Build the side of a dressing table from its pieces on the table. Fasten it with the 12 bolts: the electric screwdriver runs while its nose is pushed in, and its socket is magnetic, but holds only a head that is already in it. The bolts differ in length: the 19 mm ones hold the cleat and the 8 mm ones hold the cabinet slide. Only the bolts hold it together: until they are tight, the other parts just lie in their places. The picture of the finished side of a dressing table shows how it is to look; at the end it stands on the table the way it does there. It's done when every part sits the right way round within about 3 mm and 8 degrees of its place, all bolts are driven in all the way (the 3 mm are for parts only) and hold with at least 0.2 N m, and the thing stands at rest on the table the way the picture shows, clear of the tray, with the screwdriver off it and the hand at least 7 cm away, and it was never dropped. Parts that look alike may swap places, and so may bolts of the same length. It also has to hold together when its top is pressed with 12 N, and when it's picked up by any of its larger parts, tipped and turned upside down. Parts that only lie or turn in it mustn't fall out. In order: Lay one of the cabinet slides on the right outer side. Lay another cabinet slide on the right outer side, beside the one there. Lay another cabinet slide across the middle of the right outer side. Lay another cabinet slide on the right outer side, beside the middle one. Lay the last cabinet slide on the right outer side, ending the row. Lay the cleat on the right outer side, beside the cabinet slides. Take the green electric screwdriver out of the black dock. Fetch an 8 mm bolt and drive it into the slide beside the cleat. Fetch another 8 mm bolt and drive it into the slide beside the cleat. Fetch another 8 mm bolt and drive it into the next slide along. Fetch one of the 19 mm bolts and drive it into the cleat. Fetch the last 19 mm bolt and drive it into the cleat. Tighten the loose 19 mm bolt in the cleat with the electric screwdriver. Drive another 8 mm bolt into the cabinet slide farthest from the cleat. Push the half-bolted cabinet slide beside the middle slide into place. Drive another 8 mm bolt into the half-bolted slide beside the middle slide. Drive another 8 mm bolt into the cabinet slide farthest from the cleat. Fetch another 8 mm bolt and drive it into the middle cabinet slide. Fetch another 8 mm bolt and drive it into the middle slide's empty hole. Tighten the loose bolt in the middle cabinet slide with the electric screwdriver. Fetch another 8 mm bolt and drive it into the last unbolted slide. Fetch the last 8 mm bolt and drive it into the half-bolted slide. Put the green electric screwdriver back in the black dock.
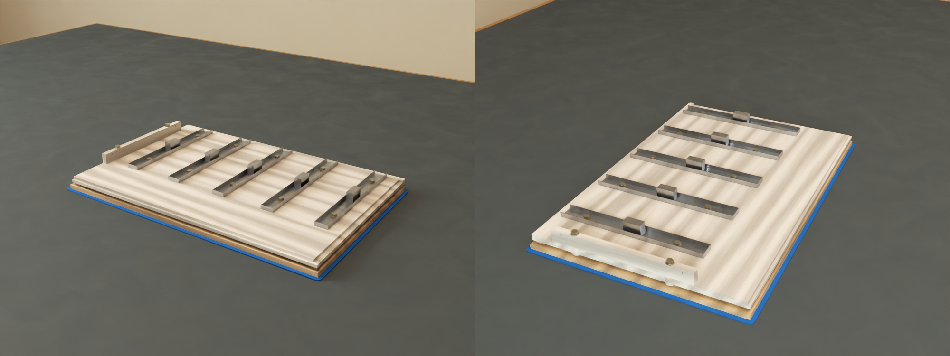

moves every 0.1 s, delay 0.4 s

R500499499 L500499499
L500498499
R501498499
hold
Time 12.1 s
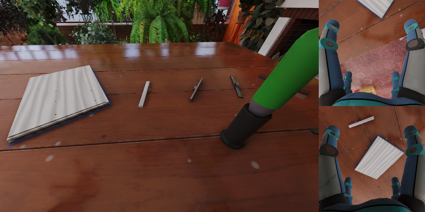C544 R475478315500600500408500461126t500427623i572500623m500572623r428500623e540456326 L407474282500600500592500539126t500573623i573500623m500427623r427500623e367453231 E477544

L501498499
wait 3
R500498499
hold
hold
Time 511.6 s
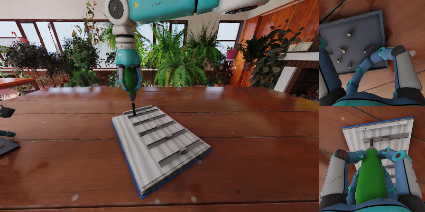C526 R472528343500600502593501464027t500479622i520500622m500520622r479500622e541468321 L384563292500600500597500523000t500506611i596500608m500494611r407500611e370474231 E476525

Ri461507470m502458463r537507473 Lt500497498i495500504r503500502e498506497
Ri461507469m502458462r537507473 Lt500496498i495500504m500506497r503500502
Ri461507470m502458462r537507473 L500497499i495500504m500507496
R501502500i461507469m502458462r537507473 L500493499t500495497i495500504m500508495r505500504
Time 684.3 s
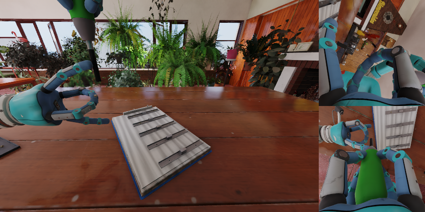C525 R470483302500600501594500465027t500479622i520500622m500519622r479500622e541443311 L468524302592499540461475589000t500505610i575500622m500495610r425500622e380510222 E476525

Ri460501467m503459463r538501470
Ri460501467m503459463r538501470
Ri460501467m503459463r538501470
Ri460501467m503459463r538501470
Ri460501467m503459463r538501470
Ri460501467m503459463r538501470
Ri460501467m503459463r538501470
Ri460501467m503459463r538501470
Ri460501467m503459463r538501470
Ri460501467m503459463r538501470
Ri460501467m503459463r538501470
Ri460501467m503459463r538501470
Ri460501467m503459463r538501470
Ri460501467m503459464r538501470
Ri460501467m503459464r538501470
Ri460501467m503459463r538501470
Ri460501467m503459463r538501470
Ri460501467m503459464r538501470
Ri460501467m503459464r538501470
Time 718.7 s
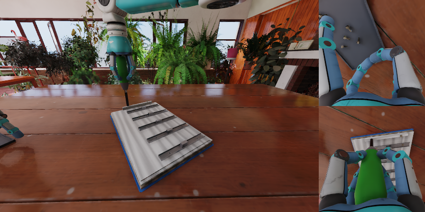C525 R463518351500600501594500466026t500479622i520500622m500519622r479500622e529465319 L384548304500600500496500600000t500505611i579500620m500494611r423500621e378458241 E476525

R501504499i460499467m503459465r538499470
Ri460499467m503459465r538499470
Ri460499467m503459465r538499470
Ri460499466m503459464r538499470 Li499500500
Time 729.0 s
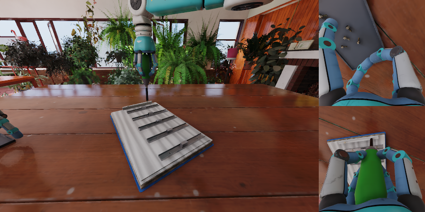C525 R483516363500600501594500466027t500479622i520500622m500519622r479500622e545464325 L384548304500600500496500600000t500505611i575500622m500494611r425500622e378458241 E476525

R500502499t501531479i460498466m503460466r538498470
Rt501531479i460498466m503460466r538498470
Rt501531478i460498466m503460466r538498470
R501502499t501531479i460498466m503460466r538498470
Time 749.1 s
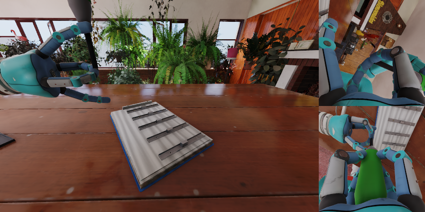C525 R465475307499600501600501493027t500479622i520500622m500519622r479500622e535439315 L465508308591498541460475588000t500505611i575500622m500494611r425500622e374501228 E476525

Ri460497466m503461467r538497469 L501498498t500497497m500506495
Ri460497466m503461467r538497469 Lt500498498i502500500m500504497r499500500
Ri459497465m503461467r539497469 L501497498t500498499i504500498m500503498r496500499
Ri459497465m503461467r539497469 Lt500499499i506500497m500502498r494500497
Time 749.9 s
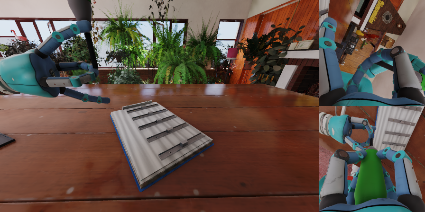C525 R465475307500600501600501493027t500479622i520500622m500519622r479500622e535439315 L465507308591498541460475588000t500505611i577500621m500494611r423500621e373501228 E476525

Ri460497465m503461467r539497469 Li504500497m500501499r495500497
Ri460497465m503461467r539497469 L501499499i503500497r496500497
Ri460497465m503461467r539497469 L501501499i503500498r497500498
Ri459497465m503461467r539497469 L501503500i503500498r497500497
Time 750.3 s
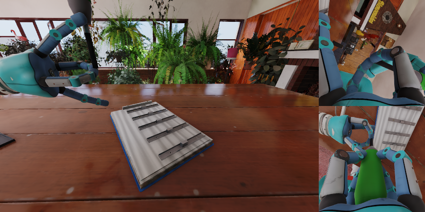C525 R465475306500600501600500493026t500479622i520500622m500519622r479500622e535439315 L465507307591498541460475588000t500505611i586500616m500494611r415500617e373501228 E476525

Ri459497465m503461467r539497469 L501504500t500500499
Ri460497466m503461468r539497469 L500504500
Ri460497466m503461468r539497469 L500505500
Rt501531479i459497465m503461468r539497469 L500506500
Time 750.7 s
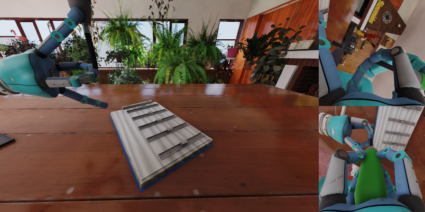C525 R465475306500600500600500493027t500479622i520500622m500519622r479500622e535439315 L465508307591498541460475588000t500505611i590500613m500494611r410500614e374502228 E476525

Ri459497465m503461468r539497469
Ri459497465m503461467r539497469 L501497499i501500499
Ri460497465m503461467r539497469
Ri460497465m503461467r539497469 L500498499
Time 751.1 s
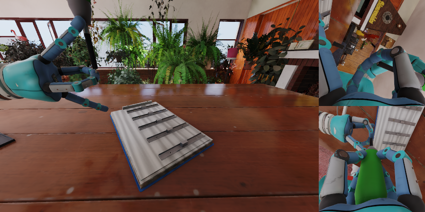C525 R465475306499600501600501493027t500479622i520500622m500519622r479500622e535439315 L465510308591498541460475588000t500505610i592500612m500494610r410500614e374503228 E476525

Ri459497465m503461467r539497469
Ri459497465m503461467r539497469
Ri460497465m503461468r539497469 Lr496500496
Ri460497466m503461468r539497469
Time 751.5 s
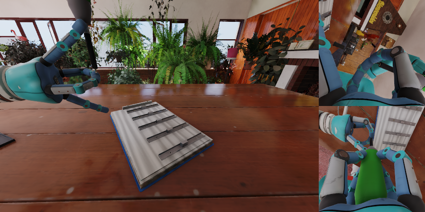C525 R465475306499600501600501493027t500479622i520500622m500519622r479500622e535439315 L465511308591498541460475588000t500505610i593500611m500495610r410500614e374504228 E476525

Ri459497465m503461468r539497469
Ri459497465m503461468r539497469
Ri459497465m503461468r539497469
Ri460497465m503461468r539497469
Ri460497465m503461468r539497469
Ri459497465m503461468r539497469
Ri459497465m503461468r539497469
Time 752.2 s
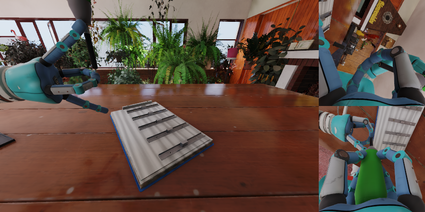C525 R465475306499600501600501493027t500479622i520500622m500519622r479500622e535439315 L465511308591498541460475588000t500505610i593500611m500495610r410500614e374504228 E476525

Ri460497465m503461468r539496469
Ri460497465m503461468r539496469
Ri459497465m503461468r539496469
Ri459497465m503461468r539496469
Ri460497465m503461468r539496469
Ri460497465m503461468r539496469
Ri459497465m503461468r539496469
Ri459497465m503461468r539496469
Ri460497465m503461468r539496469
Ri460497465m503461468r539496469
Ri459497465m503461468r539496469
Ri459497465m503461468r539496469
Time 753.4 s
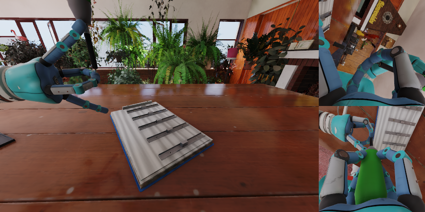C525 R465475306499600501600501493027t500479622i520500622m500519622r479500622e535439315 L465511308591498541460475588000t500505610i593500611m500495610r410500614e374504228 E476525

Ri460497465m503461468r539496469
Ri460497465m503461468r539496469
Ri459497465m503461468r539496469
Ri459497465m503461468r539496469
Ri459497465m503461468r539496469
Ri460497465m503461468r539496469
Ri460497465m503461468r539496469
Ri459497465m503461468r539496469
Ri459497465m503461468r539496469
Ri459497465m503461468r539496469
Ri460497465m503461468r539496469
Ri460497465m503461468r539496469
Ri459497465m503461468r539496469
Ri459497465m503461468r539496469
Ri459497465m503461468r539496469
Ri460497465m503461468r539496469
Ri460497465m503461468r539496469
Ri459497465m503461468r539496469
Ri459497465m503461468r539496469
Ri459497465m503461468r539496469
Ri460497465m503461468r539496469
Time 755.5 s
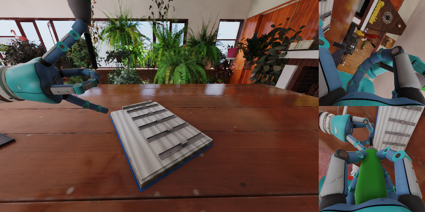C525 R465475306499600501600501493027t500479622i520500622m500519622r479500622e535439315 L465511308591498541460475588000t500505610i593500611m500495610r410500614e374504228 E476525

Ri460497465m503461468r539496469 Lr496500497
Ri459497465m503461468r539496469 L495498496m500499500
Ri459497465m503461468r539496469 L486499492t500503501i501500499m500497501
Ri460497465m503461468r539496469 L474500489501500501500t500506501i503500498m500494501r497500497
Ri460497465m503461468r539496469 L464501487502500504500t500507501m500494501r497500497
R505500503500501500500i459497465m503461468r539496469 L460503489504501512500r497500497
R511505510500502500500i459497465m503461468r539496469 L460505494508502522500t500502500
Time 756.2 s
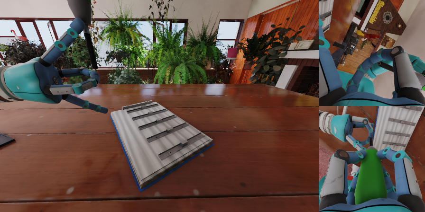C525 R465475307499600501600501493027t500479622i520500622m500519622r479500622e535439315 L464511308591499541460475588000t500505610i593500611m500495610r408500612e374504227 E476525

R520511519500504500500i459497465m503461468r539496469 L462507498511503528500
R527516527500506500500i460497465m503461468r539496469 L463509499511505530500
R531517530500507500500i460497465m503461468r539496469 L464509500510507530500
R534519532500508500500i460497465m503461468r539496469 L463509500510509530500
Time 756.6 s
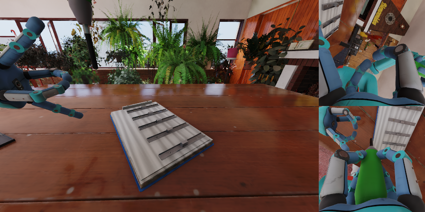C525 R465475307499600501600501493027t500479622i520500622m500519622r479500622e536439315 L450512303591505541463469588010t500512612i596500609m500489611r407500611e368498218 E476525

R535519533500508500500i459497465m503461468r539496469 L463509500509511529500
R534518532500508499500i459497465m503461468r539496469 L463510500507512528500
R533518532501507499500i459497465m503461468r539496469 L463510499506514528500
R533519531501507500500t501531478i460497465m503461468r539496469 L464509499506515528500e503480508
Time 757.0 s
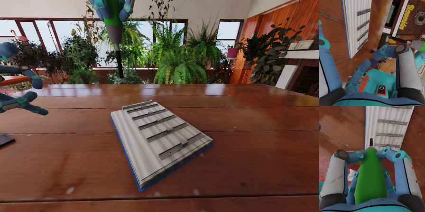C525 R476482318499600500599501485027t500479622i520500622m500519622r479500622e547444321 L433518302584538538488444582011t500512611i596500609m500488611r407500611e363482215 E476525

R528521527500506500500i460497465m503461468r539496469e525512503 L464509499505517527500
R520524520500505500500i459497465m503461468r539496469 L464508500503518527500e505487511
R510526512i459497465m503461468r539496469e510512502 L464508500502519526500
R506531504500501499500t501531479i459497465m503461468r539496469 L464513499499519525500
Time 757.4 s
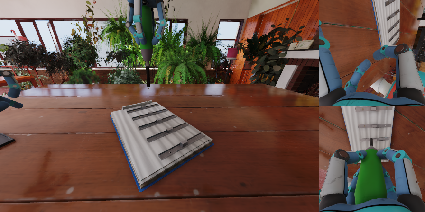C525 R491492333500600501596500473026t500479622i520500622m500519622r479500622e562450325 L416523302567568529529439574011t500512611i596500609m500488611r407500611e363472217 E476525

R501523501i459497465m503461468r539496469 L464508501498520524500
R501520498i460497465m503461468r539496468 L464511499497521524500
R500510498i460497465m503461468r539496469 L468511499496521522500
R500502499t501531478i459497465m503461468r539496469 L474513499494519519500
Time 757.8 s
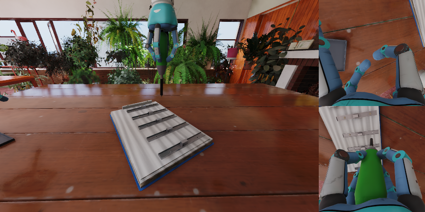C525 R499504343500600500594500466026t500479622i520500622m500519622r479500622e570456326 L399528301542589518569456557011t500512611i596500609m500488611r407500611e365465222 E476525

R500498499i459497465m503461468r539496469 L481517500496513514500
Ri459497465m503461468r539496469 L490523500498505506500
Ri460497465m503461468r539496468 L496524498
Ri460497465m503461468r539496468 L499519498
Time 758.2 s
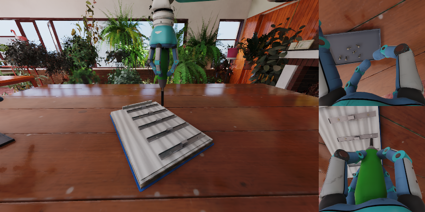C525 R500513343500600501594500466026t500479622i520500622m500519622r479500622e570460327 L383534301512599505594487532011t500512611i596500609m500488611r407500611e369464228 E476525

Ri459497465m503461468r539496469 L500511499501500500500
Ri459497465m503461468r539496469
Ri459497465m503461468r539496469
Ri460496465m503461468r539496468 L501498499
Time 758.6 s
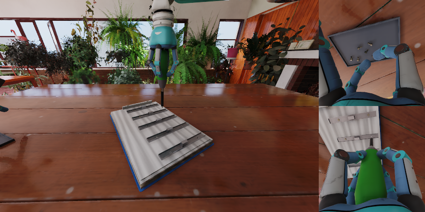C525 R500513343500600501594500466026t500479622i520500622m500519622r479500622e570460327 L376544301500600499598500521011t500512611i596500609m500488611r407500611e371468232 E476525

Ri460496465m503461468r539496468
Ri459496465m503461468r539496469
Ri459496465m503461469r539496469
Ri459496465m503461469r539496469
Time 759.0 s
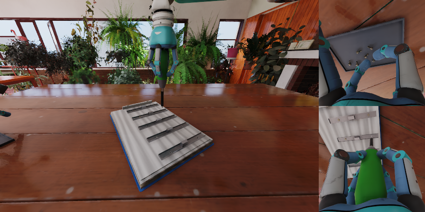C525 R500513343500600501594500466026t500479622i520500622m500519622r479500622e570460327 L376547301500600500598500521011t500512611i596500609m500488611r407500611e371470233 E476525

Ri460496465m503461468r539496468
Ri460496465m503461468r539496468
Ri459496465m503461469r539496469
Ri459496465m503461469r539496469
Ri459496465m503461469r539496469
Ri459496465m503461468r539496468
Ri459496465m503461468r539496468
Ri460496465m503461468r539496468
Ri460496466m503461469r539496469
Ri459496465m503461469r539496469
Ri459496465m503461469r539496469
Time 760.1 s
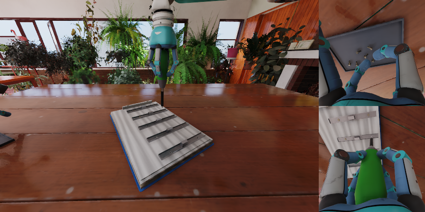C525 R500513343500600501594500466026t500479622i520500622m500519622r479500622e570460327 L376547301500600500598500521011t500512611i596500609m500488611r407500611e371470232 E476525

Ri459496465m503461469r539496469
Ri459496465m503461468r539496468
Ri459496465m503461468r539496468
Ri460496465m503461468r539496468
Ri460496466m503461469r539496469
Ri459496465m503461469r539496469
Ri459496465m503461469r539496469
Ri459496465m503461469r539496469
Ri459496465m502461469r539496469
Ri459496465m502461469r539496469
Ri459496465m502461468r539496468
Ri459496465m502461469r539496469
Ri460496466m502461469r539496469
Ri459496465m502461469r539496469
Ri459496465m502461469r539496469
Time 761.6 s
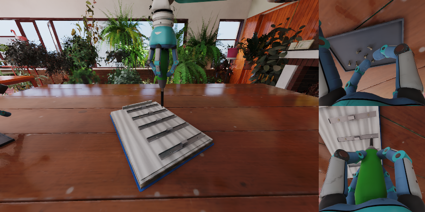C525 R500513343500600501594500466026t500479622i520500622m500519622r479500622e570460327 L376547301500600500598500521011t500512611i596500609m500488611r407500611e371470232 E476525

Ri459496465m502461469r539496469
Ri459496465m502461469r539496469
Ri459496465m502461469r539496469
Ri459496465m502461469r539496469
Ri459496465m502461469r539496469
Ri459496465m502461469r539496469
Ri459496465m502461469r539496469
Ri459496465m502461469r539496469
Ri459496465m502461469r539496469
Ri459496465m502461469r539496469
Ri459496465m502461469r539496469
Ri459496465m502461469r539496469
Ri459496465m502461469r539496469
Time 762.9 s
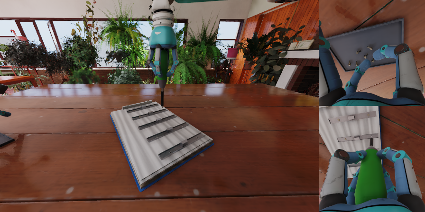C525 R500513343500600501594500466026t500479622i520500622m500519622r479500622e570460327 L376547301500600500598500521011t500512611i596500609m500488611r407500611e371470232 E476525

Ri459496465m502461469r539496469
Ri459496465m502461469r539496469
Ri459496465m502461469r539496469
Ri459496465m502461469r539496469
Ri459496465m502461469r539496469
Ri459496465m502461469r539496469
Ri459496465m502461469r539496469
Ri459496465m502461469r539496469
Ri459496465m502461469r539496469
Rt501531479i459496465m502461469r539496469
Ri459496465m502461469r539496469
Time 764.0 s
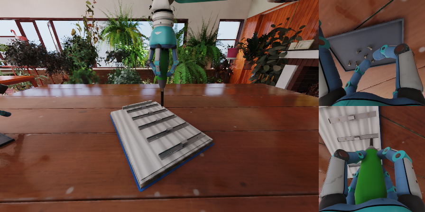C525 R500513343500600501594500466026t500479622i520500622m500519622r479500622e570460327 L376547301500600500598500521011t500512611i596500609m500488611r407500611e371470232 E476525

Ri459496465m502461469r539496469
Ri459496465m502461469r539496469
Ri459496465m502461469r539496469
Ri459496465m502461469r539496469
Ri459496465m502461469r539496469
Ri459496465m502461469r539496469
Ri459496465m502461469r539496469
Ri459496465m502461469r539496469
Ri459496465m502461469r539496469
Ri459496465m502461469r539496469
Ri459496465m502461469r539496469
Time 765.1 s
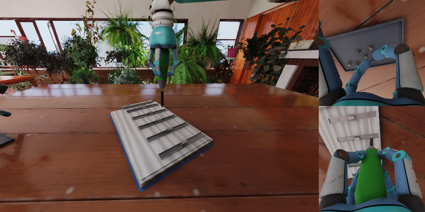C525 R500513343500600501594500466026t500479622i520500622m500519622r479500622e570460327 L376547301500600500598500521011t500512611i596500609m500488611r407500611e371470232 E476525

Ri459496465m502461469r539496469
Ri459496465m502461469r539496469
Ri459496465m502461469r539496469
Ri459496465m502461469r539496469
Ri459496465m502461469r539496469
Ri459496465m502461469r539496469
Ri459496465m502461469r539496469
Ri459496465m502461469r539496469
Ri459496465m502461469r539496469
Ri459496465m502461469r539496469
Ri459496465m502461469r539496469
Ri459496465m502461469r539496469
Ri459496465m502461469r539496469
Ri459496465m502461469r539496469
